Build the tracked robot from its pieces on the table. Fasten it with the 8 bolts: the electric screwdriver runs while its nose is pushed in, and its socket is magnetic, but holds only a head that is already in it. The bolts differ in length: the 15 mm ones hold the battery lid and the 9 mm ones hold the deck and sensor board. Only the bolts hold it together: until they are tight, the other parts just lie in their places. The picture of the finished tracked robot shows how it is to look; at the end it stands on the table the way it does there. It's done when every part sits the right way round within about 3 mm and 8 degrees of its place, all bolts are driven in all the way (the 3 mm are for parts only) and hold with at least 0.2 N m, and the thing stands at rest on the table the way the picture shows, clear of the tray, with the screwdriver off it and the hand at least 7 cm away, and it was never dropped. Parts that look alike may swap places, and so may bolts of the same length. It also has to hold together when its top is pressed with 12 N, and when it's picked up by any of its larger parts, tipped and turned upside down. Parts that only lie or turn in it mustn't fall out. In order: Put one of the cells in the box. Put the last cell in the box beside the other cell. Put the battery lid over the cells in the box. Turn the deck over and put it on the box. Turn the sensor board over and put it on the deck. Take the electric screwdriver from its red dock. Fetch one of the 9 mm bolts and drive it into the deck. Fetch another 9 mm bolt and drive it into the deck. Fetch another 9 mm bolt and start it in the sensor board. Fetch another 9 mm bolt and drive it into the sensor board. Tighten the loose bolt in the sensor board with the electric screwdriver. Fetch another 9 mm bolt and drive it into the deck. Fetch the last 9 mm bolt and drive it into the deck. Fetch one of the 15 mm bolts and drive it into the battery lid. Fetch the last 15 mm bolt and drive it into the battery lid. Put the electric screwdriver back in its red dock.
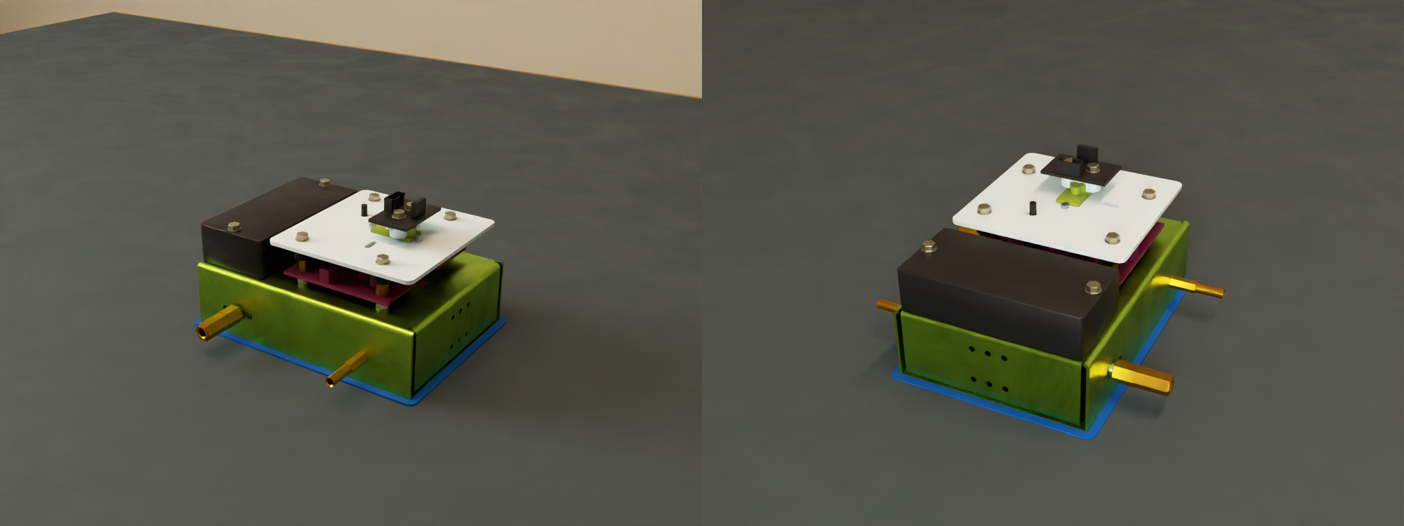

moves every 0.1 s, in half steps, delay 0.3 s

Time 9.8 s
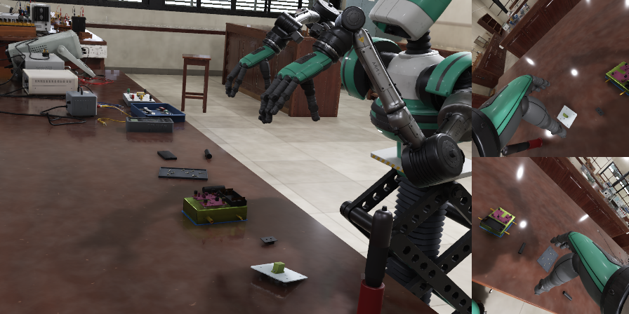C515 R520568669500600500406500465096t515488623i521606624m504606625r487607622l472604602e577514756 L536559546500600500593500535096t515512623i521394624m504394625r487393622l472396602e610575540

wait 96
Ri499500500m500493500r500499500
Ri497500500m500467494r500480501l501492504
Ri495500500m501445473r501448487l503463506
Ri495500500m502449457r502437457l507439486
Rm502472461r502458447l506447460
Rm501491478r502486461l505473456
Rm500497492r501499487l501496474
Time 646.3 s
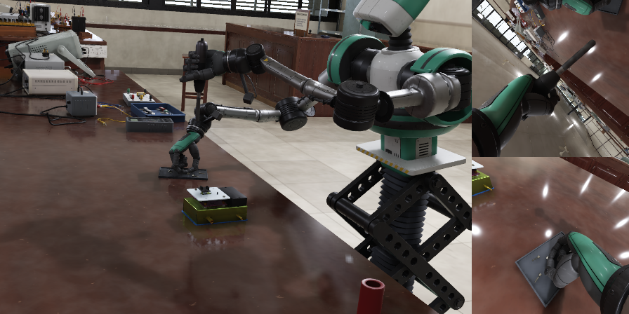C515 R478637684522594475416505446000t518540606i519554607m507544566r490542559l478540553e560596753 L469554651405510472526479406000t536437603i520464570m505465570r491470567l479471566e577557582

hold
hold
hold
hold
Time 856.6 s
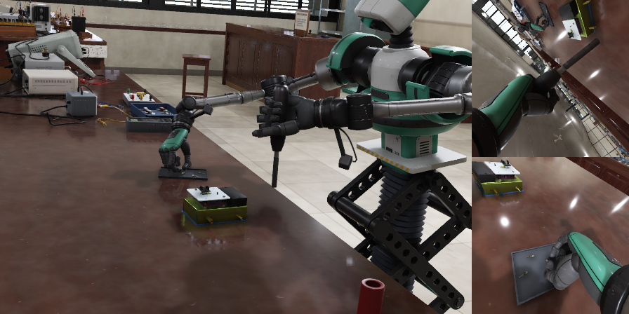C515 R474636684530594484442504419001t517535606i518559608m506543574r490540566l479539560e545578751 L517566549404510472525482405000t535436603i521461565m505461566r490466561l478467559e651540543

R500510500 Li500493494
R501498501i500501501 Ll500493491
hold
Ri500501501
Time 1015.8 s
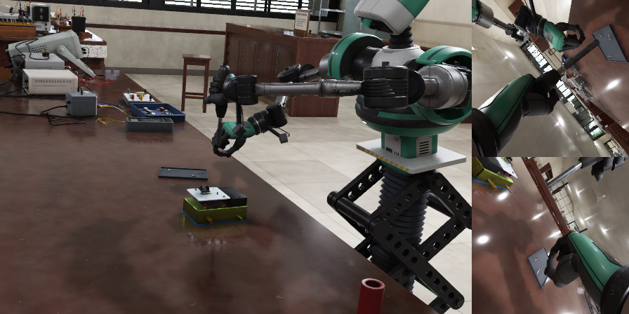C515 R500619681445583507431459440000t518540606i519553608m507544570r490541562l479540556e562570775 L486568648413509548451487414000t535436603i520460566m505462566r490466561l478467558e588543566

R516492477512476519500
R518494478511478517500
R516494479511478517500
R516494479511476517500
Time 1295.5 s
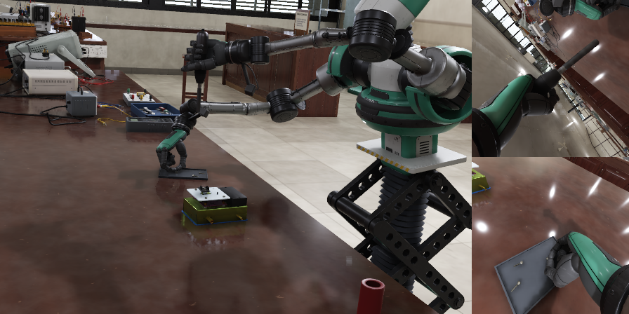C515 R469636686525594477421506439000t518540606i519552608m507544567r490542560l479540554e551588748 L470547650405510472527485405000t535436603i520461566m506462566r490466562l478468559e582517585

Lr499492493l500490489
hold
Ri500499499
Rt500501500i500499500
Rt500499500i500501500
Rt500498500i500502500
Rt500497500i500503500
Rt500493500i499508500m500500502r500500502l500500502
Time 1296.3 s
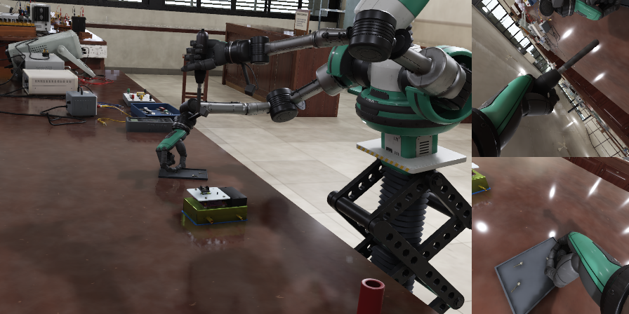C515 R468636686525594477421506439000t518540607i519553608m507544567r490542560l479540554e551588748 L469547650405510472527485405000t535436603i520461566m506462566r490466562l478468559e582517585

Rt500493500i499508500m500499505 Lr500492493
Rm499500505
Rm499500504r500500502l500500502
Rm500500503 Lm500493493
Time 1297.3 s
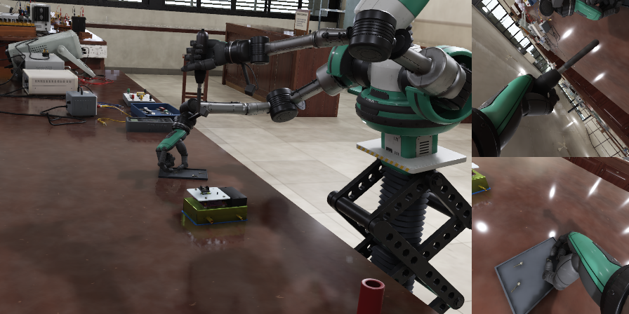C515 R468636686525594477421506439007t518532606i518562608m506544574r490541565l478539559e551588748 L469547650405510472527485405000t535436603i520461566m506462566r491466562l478468559e582517585

R498494504t500502499i500498499r500499500
R497488508t500505498i501495498m500500498r500500498l501500498
R494484511t500509496i501492496m500500497r500500497 Lr498492493
R493482510t501510495i502491495m500500497r500500497l501500497
R493484510t501510496i501492496m500500497r500500497l501500497 Lm499492494l499491489
R494486508t501505498i501495499m500500497r500500497
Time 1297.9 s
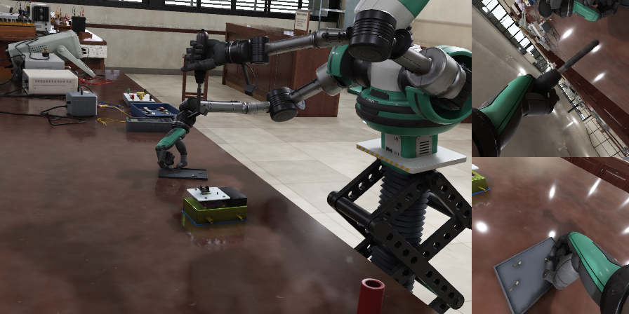C515 R468635687525594477421506439000t518537605i519558606m506544572r490540564l479539558e550588748 L469547650405510472527485405000t535436603i520461566m506462566r491466562l478468559e582517585

R497490506t499493503i499506504m500500502r500500502l499500503
Rt499493503i499506504m500501503r500500502l500500504
R501498501t499494503r500499503l499500503
Rm500500502r500500502l500500502
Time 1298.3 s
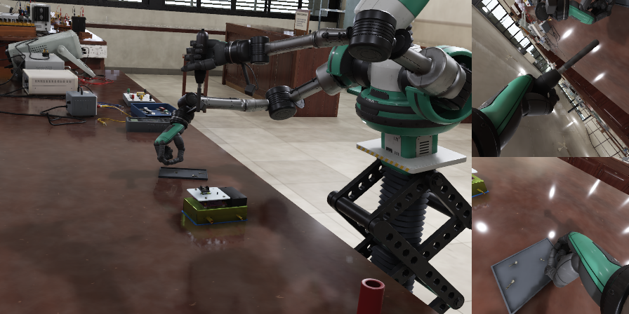C515 R466632689525594477421506439000t518542603i520553604m506544569r490540561l480539555e550587749 L469547650405510472527485405000t535436603i520461566m505462566r490466562l477468559e582517585

Rr500500502l500500501 Lm500492494r500492492
hold
Rm500500501
Ll500491488
hold
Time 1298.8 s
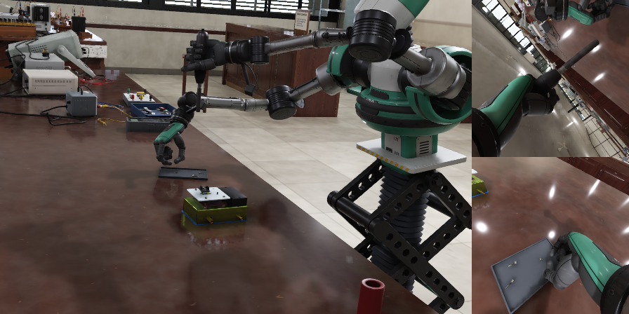C515 R466632689525594477421506439002t517535606i519559608m506544574r490540566l479539560e550586749 L469547650405510472527485405000t535436603i520461566m505462566r490466562l478468559e582517585

hold
Lr499492493
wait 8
Li501494492
hold
hold
Lr498492493
Lm500493493
hold
hold
Li500494492r499492493
hold
hold
Lm500492494
hold
hold
hold
hold
Lr500492493l501490489
hold
hold
hold
hold
Lr499492493l499491488
hold
hold
hold
hold
R501500499
R504502496 Lr498492493
R506506492
R506506492499498501500
R506506492
R507506493
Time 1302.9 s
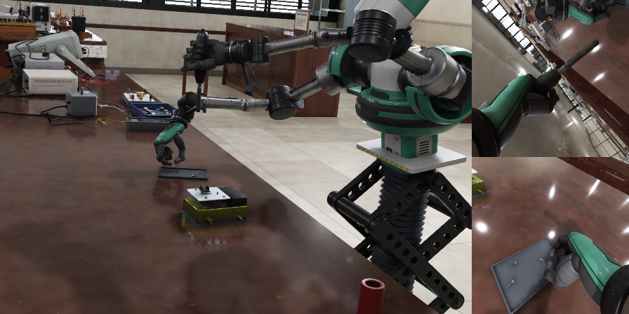C515 R466632688525594477421506439002t517535606i519559608m506544574r490540566l479539560e550586749 L469547650405510472527485405000t535436603i520461566m506462566r491466562l478468559e582517585

R506506495
R504506496 Lm499492494
R503508494 Lr499492493
R503510497
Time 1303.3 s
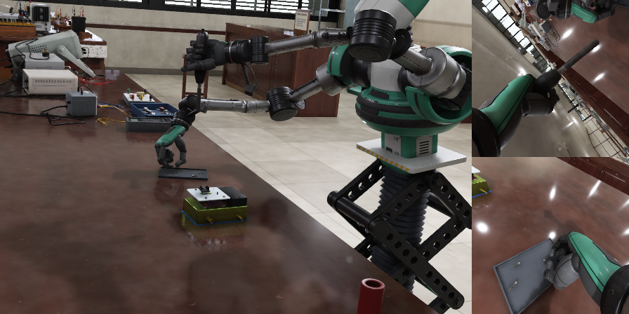C515 R468634687525594476421505438002t517535606i519559608m506544574r490540566l479539560e550587748 L469547650405510472527485405000t535436603i520461566m506462566r490466562l478468559e582517585

R503508500
R503508500
R501508499
R500510500
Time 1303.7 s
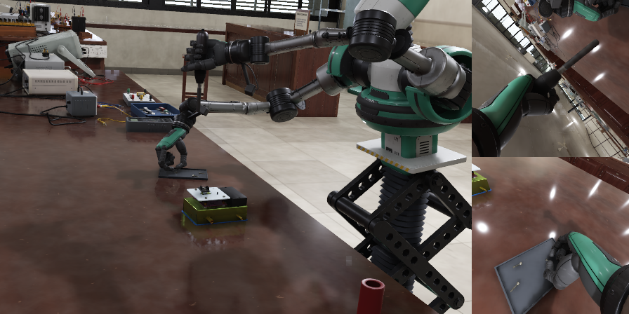C515 R468636686525594476421505438002t517535606i519559608m506544574r490540566l479539560e551588748 L469547650405510472527485405000t535436603i520461566m505462566r490466562l478468559e582517585

R500510500 Lr500492493
R501498501
Ri499501501
hold
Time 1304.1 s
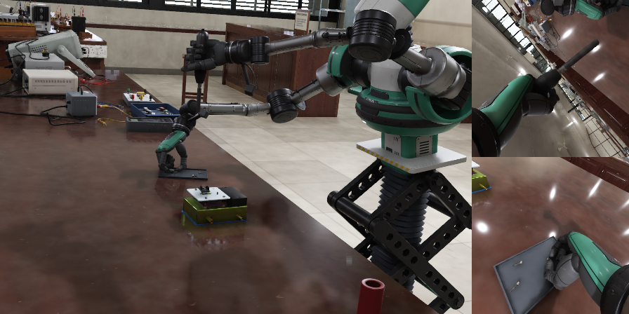C515 R468637686524594476421505438002t517535606i519559607m506544574r490540566l479539560e551589748 L470547650405510472527485405000t535436603i520461566m505462566r490466562l478468559e582517585

Lm500492493
hold
hold
hold
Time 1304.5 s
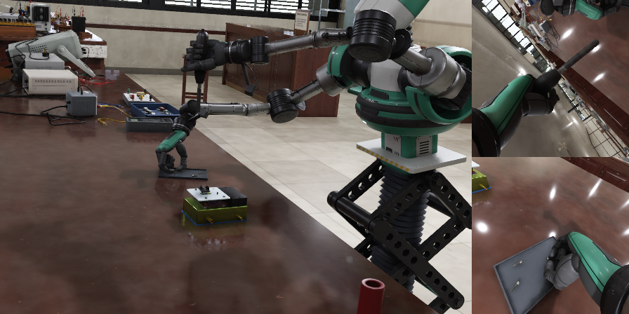C515 R468637686525594476421505438002t517535606i518559608m506544574r490540566l479539560e551589748 L470547650405510472527485405000t535436603i520461566m505462566r491466562l478468559e582517585

Lr499492493
Rt500502499i500498499m500500499r500500499l500500499
R500502500t500503499i500497499m500500497r500500497l501500497
hold
Rm500500497r500500497l501500497
R503500500i500499500m500500497r500500497l500500498 Lr498492492
R503502500m500500497l500500498
Rt500501499m500500497r500501498l500501498
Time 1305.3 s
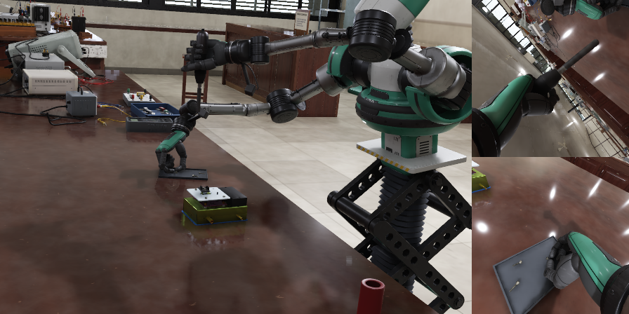C515 R468638686525594476421505438000t517537605i519557607m506544571r490540563l479539557e551589748 L470547650405510472527485405000t535436603i520461566m505462566r491466562l478468559e582517585

Rt500499501i500502502m500500502r500500502l500500502
Lm500492494r499492493
Rt500502501i500498502m500500506r500500506l500499505
Rt500504501i500497502
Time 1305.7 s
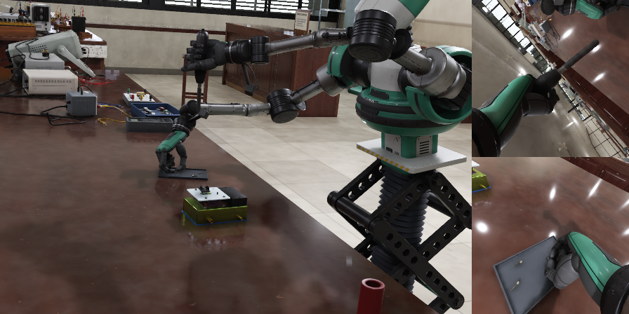C515 R468638686524594476421505438000t518538605i519556606m507544568r490540560l479540555e551589748 L470547650405510472527485405000t535436603i520461566m505462566r490466562l478468559e582517585

Ri500496501
R501498501t500501500i500499500
R501500501t500501499i500498499m500500499r500500499l500501499
Rt500502498i500498498m500500497r500500497l501500497
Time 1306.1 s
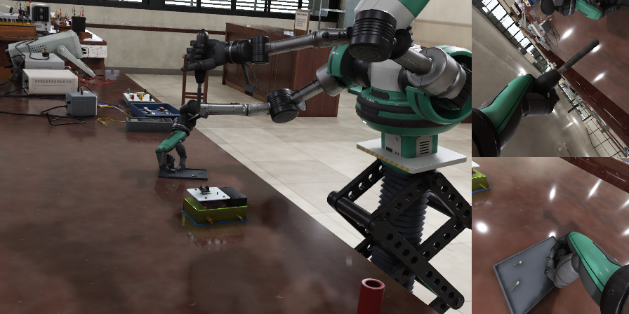C515 R468637686524594476421505438000t518540607i519554608m507544574r491540566l479539560e551589748 L470547650405510472527485405000t535436603i520461566m506462566r490466562l478468559e582517585

R501506499t500503498i500497498
Rm500500497r500500497l500500497
Rm500500497r500500497 Ll499491489
Ri500497499m500500497l500501498
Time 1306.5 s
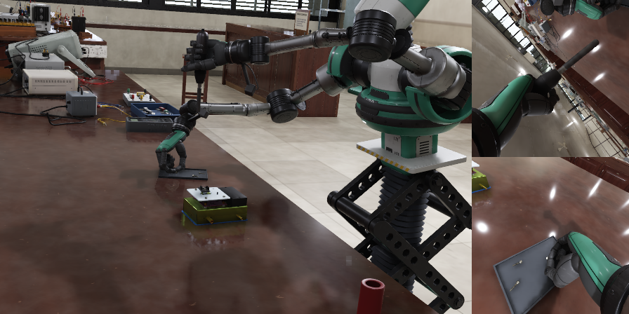C515 R468638686524594476421505438000t518540606i519553607m507544571r491540564l479539558e551589748 L470547650405510472527485405000t535436603i520461566m506462566r490466562l478468559e582517585

Rm500500497r499501498l500501498 Lr500492493
Rr499501498e508522482
R503502500t500503499i500498499 Ll500491489
R503496500r500501499
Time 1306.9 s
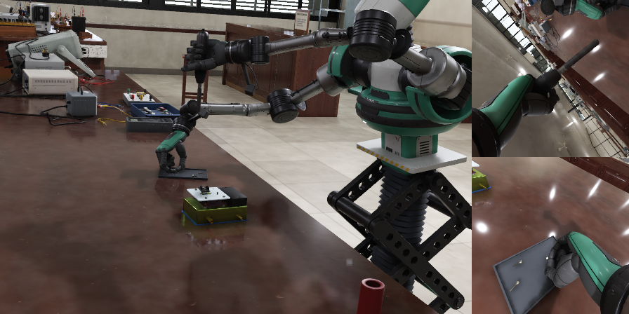C515 R468638686524594476421505438000t518540606i519553607m507544568r491540561l479540555e551589748 L470547650405510472527485405000t535436603i520461566m506462566r490466562l477468559e582517585

R501490501
R500484500t500502499 Lr499492493
R500478500
R500478500
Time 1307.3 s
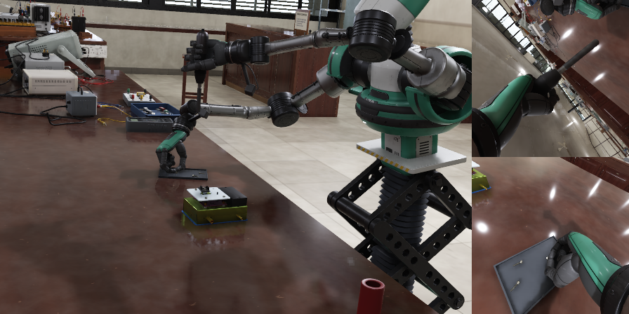C515 R468637686525594476421505438000t518540606i519553608m507544567r490541560l479540554e552592746 L469547650405510472527485405000t535436603i520461566m506462566r491466562l478468559e582518585

R500484500m500500501
hold
hold
hold
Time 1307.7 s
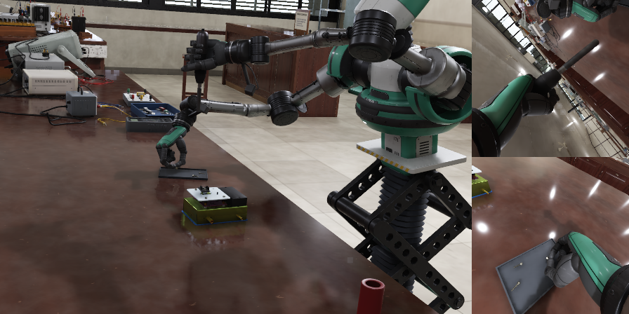C515 R468633686524594476421505438000t518540606i519553608m507544567r490541559l479540554e551590746 L470547650405510472527485405000t535436603i520461566m506462566r491466562l478468559e582517585

hold
Lr498492493
hold
hold
hold
hold
hold
hold
Lr499492493
hold
hold
hold
hold
Lr500492492
Ll500490488
hold
hold
Lr499492493
Lm499493493
hold
hold
hold
hold
hold
Lm500492494
hold
hold
Lr498492493
hold
hold
Ll500491489
hold
Lr499492493
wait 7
Ll499491489
Lr500492493
hold
hold
hold
hold
hold
hold
Lr499492493
Ll500491488
hold
hold
hold
hold
hold
Lr498492493
hold
hold
R501486499 L503498506507500499500m500492493
R503470500 L505498512517500498500
R503458497494500500500 L505500517526500495500
R505456493487500495500 L508500520531500493500i500493493
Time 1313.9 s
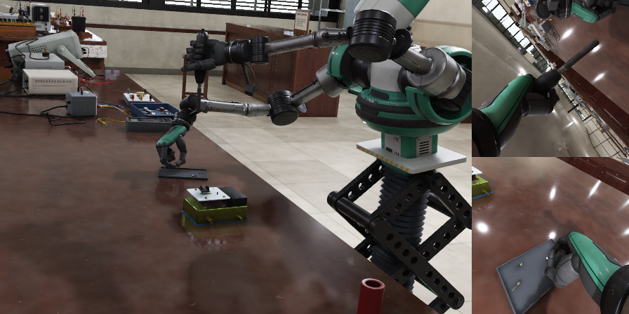C515 R468633686525594476421505438000t518540606i519553608m507544568r490541559l479540554e551590746 L469547650405510472527485405000t535436603i520461566m505462566r490466562l478468559e582517585

R507464490479502492500 L508500520533500494500r499492492
R510474488474502489500 L506500519534500496500
R510480485471502489500 L505500517531500496500m500492494
R509478483469502488500 L506498516524500497500
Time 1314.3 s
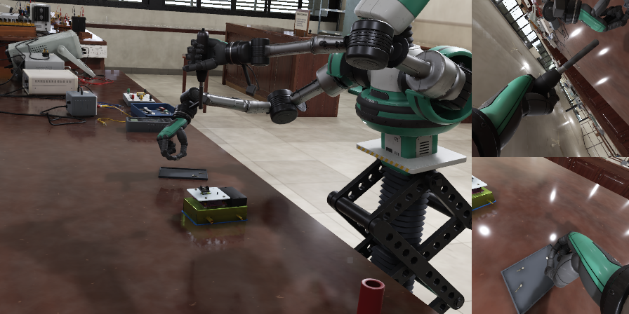C515 R469625685526592471421503438000t518540606i519553608m507544568r490541559l479540554e551589748 L471548654405519475527503404000t535435603i520461566m506462566r490466562l478468559e580526582

R510480485469504488500 L504498510514500498500i500494492r500492493
R510482488469504488500 L504498504507500499500
R512482486469504488500
R512482483472504488500
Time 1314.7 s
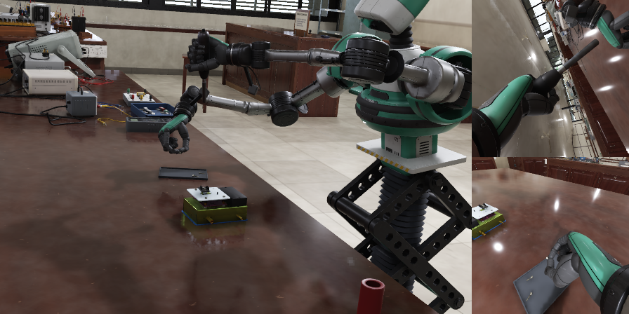C515 R471620681533581451420496440000t518540606i519553608m507544568r490541559l479540554e553592746 L471549657406526479527522406000t535435603i520461566m506462566r490466562l478468559e578533581

R512482483472506488500 L500498500
R512484483471506486500i501497498
R510484485471506486500 Lr499492493
R510484485472506485500 L503498500
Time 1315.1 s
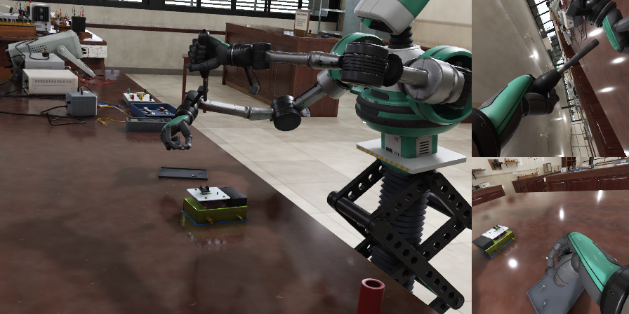C515 R474615677537566435418491444000t518540606i519553608m507544568r490541559l479540554e556596744 L472549658406526479527523407000t535435603i520461566m506462566r491466562l478468559e578534581

R512484483472506485500
R512484481472506485500
R511484482472508485500
R511484482472508485500 Li501494492
